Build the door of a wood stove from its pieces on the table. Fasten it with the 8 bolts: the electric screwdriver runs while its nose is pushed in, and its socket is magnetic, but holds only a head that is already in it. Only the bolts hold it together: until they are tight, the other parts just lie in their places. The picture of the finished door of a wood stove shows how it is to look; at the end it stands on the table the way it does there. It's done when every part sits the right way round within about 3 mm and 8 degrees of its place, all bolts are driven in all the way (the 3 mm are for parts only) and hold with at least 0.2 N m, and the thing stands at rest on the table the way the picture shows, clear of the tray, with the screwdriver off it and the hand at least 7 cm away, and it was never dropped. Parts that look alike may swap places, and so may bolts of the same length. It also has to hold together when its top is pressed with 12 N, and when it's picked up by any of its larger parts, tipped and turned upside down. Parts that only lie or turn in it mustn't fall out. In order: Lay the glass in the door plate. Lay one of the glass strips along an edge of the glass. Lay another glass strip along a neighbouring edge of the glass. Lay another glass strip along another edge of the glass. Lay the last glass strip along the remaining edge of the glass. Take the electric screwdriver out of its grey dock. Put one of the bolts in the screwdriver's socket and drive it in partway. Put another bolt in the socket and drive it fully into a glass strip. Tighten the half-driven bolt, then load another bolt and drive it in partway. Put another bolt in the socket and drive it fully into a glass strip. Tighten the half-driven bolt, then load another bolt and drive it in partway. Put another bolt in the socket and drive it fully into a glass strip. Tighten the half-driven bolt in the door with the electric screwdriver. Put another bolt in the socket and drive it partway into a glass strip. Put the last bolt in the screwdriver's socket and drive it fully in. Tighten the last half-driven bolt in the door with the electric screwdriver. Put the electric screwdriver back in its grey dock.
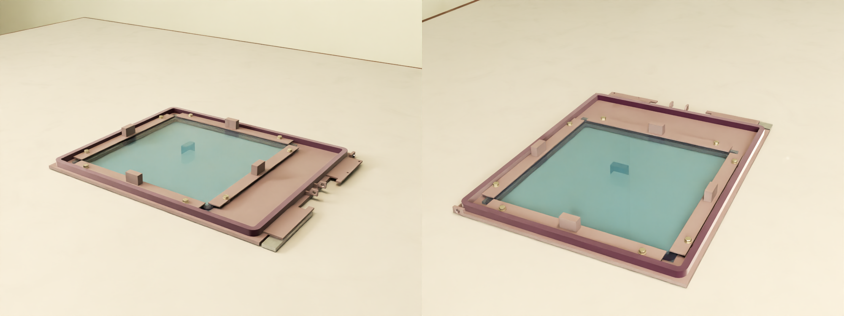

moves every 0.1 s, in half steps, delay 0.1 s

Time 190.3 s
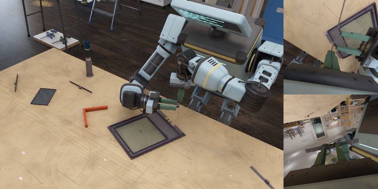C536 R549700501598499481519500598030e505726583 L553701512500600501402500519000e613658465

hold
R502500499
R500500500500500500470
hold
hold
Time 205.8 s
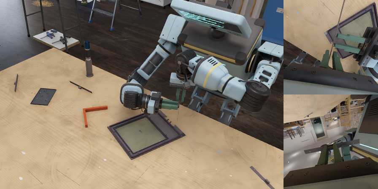C536 R550700501598499481519500598017e501724585 L553701512500600500402500520012e613657465

Re459460509
R500500500e461458508
Re464458505
Re466458505
Re473466502
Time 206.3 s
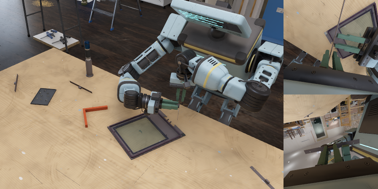C536 R550700501598499481519500598017e491713587 L553701512500600501402500520012e613657465

hold
hold
hold
hold
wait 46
L500490500
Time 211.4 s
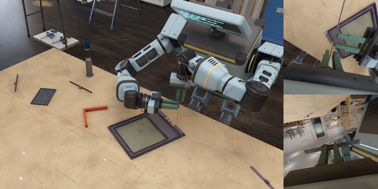C536 R550700501598499481519500598017e487709587 L553701512500600501402500520012e613658464

L500470500
L508454491
L520446477e529452491
Re500498500 L537466457e553454481
L551502442
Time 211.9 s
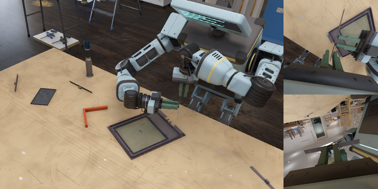C536 R550700501598499481519501598017e487708588 L556690508500600500402500520012e616652464

R492506501503500501500 L560534433
R471498501501502504500 L561536428
R461514496505508515500 L561542428e585528471
R461528483508518533500e473462515 L559540429
R466540473513526548500 L562538430
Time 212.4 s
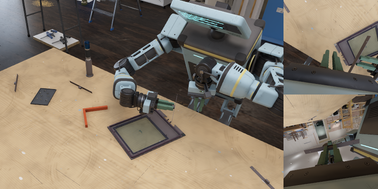C536 R544703500597508477524499597017e485707589 L572700490500600501402500519012e637655455

R468546464518532557500 L562538430
R469556462526534561500 L562546430
R466550460530534562500e477414474 L559540429
R465548463534536561500 L557536434
R464548465537536557500 L549532443
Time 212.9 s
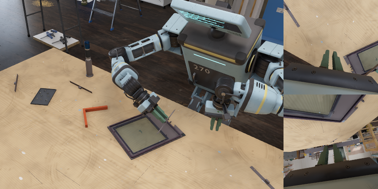C536 R535716490568561460551500586017e478690588 L588710471500600501402500520012e661662453

R465548469542536554500 L542526453
R461546470545536551500 L534522462
R462542474546534546500 L524516471
R468538479544532540500e553458408 L517512480
R474536483540526533500 L509506489
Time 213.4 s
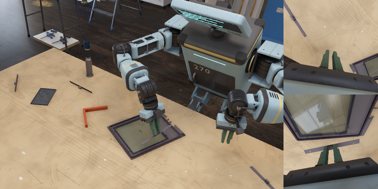C536 R526728482520595477576499565017e483673568 L598716460500600501402500519012e674666454

R479538486536522526500 L503502495
R487542492527516519500
R494542494514508510500
R497538499505504503500
R500528500
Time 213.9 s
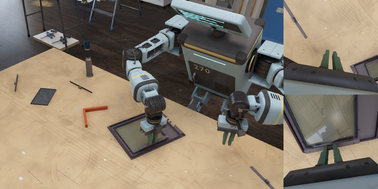C536 R521739479500600500585500552017e496671552 L598717459500600501402500519012e675666455

R500516500500500500500
hold
hold
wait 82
R500504500
R500506500
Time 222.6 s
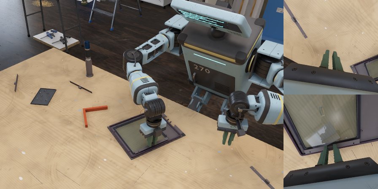C536 R521742479500600500585500552017e497674551 L598717459500600501402500519012e675666455

R500506500
R500504500
R500504500501500502500
hold
R500502500
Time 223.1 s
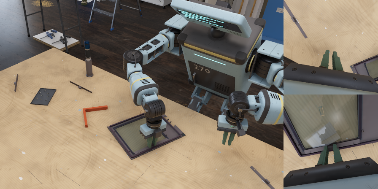C536 R521743479500600500585500552017e497674551 L598717459500600501402500519012e675666455

hold
R501502502
R501502502
hold
R500502500
hold
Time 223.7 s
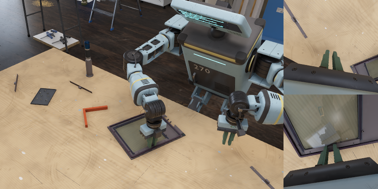C536 R521744480500600500585500552017e497675551 L598717459500600501402500519012e675666455

hold
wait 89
R500502500500500500515
R500502500500500500512
hold
hold
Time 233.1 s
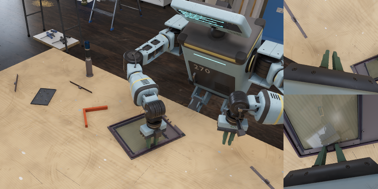C536 R521744480500600500585500552028e497675551 L598717459500600501402500519012e675666455

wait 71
R500492500 L504502499500496500518
R500472500 L511504494500486500500
R496450508498502501500e486466509 L519506488500472500500
R485440526500512500500 L528510483500456500500
R474442550500522500500 L535512478500444500500
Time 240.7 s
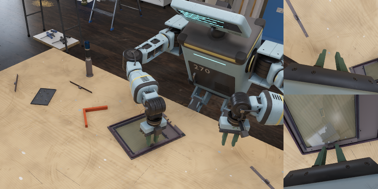C536 R521738480500600500586501552029e496671552 L600717458500600501400500509030e678667455

R462460573500532500500 L542514474500434500500
R456476587500540500500 L550516472499426498500e547498516
R454482592501542497500 L551518469499422498500
R454482592501542497500e451484589 L551516469500422500500
R452482593502542499500 L553518469500424500500
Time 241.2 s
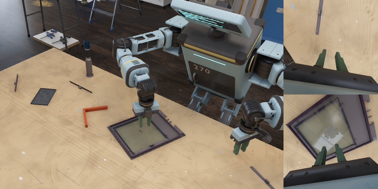C536 R511728499500600499597501524029e482665570 L612721451500600500414500448030e689668459

R452480593502542499500 L553516469500424500500e543498522
R450480594500542500500 L551516469500422500500
R452484593500542500500 L551518469500422500500
R452484595502542499500 L552520471499424498500
R453482590502542499500 L549516470499426498500
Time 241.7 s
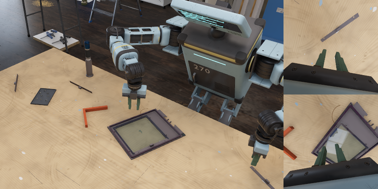C536 R499723522500600499599500489029e472662597 L625726443500600501463500407030e700668465

R458484585502538499500 L546514473500430500500
R462486577500534500500 L540514475500438500500
R465486568500530500500 L533516479500448500500
R470488558502526499500 L526518483500458500500
R477490545502522499500 L521526487500470500500
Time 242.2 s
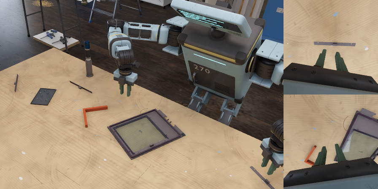C536 R487719546500600499588500453029e472662622 L638730436500600500530500405030e707669470

R481494533500516500500 L512530490500484500500
R486496523500510500500 L505526496500494500500
R492498515500506500500 L500518500
hold
hold
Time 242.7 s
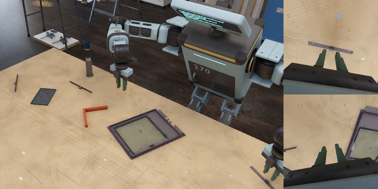C536 R483717555500600499581500441029e474663632 L641737434500600500545500410030e708670471

L500500500
hold
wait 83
L502508499
L503524497499500498500
L503532497
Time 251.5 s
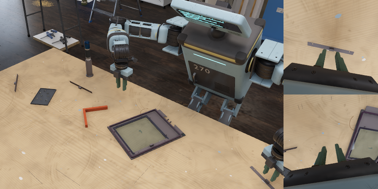C536 R483717555500600499581500441029e474663632 L641738434500600500544500410030e708670471

L501530497
L500524500
L500518500
L500512500
L500508500
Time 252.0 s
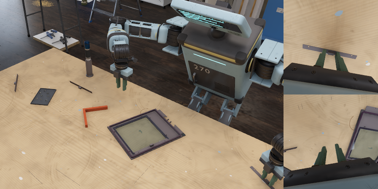C536 R483717555500600499581500441029e474663632 L641745433501600500544500410030e706672470

hold
hold
L500498500500500500470
hold
hold
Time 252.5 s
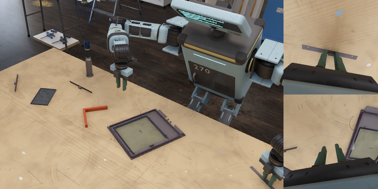C536 R483717555500600499581500441029e474663632 L641746433501600500544500410023e706672470

hold
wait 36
L500486500e499490498
Re499492498 L499466498
L487446506
L467440523
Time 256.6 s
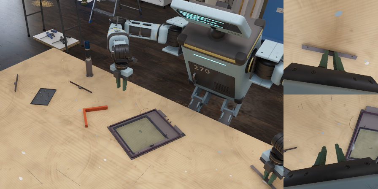C536 R483717555500600499581500441029e474662632 L641742433501600500544500410017e707670470

L445454538
L427480553502498499500
L416496560
L415500563500498500500
L417500562500498500500
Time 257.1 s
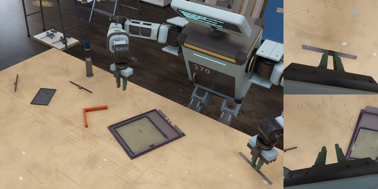C536 R483717555500600499581500441029e474662632 L628733442501600500545500411017e699670465

L417500562500498500500e431506467
L415500563501498502500
L415500563501498502500
L415502563500498500500
L414500561500498500500e405506480
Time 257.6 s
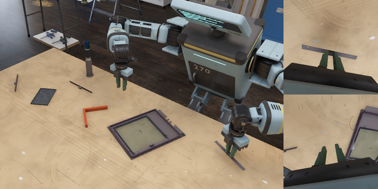C536 R483717555500600499581500441029e474662632 L605733459501600500547500412017e680673456

L414500561
L417498562501498502500
L417498564
L416498565500498500500e397504505
L416498565500498500500
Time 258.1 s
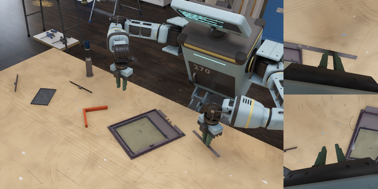C536 R483717555500600499581500441029e474662632 L580733477501600500548500413017e653676453

L414498561
L416500560501498502500
L417500562e405502530
L417500564498498501500
L415500563498496501500
